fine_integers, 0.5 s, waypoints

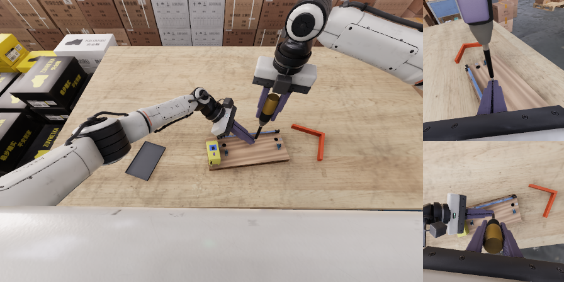R 475 -162 206, 1 0 -100, -27 -96 0, 34. L 478 -148 48, -22 -76 -61, -96 27 0, 2. Base. Camera 138 1 599, 52 1 -86, 1 -100 0
47457,-16225,20599,31094,-4324,102,3401,47847,-14755,4784,13978,-18514,6872,193,0,0,0

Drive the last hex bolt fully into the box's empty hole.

47466,-16149,19579,31096,-4322,99,2425,47846,-14736,4840,13977,-18515,6875,289,2,-14,-5
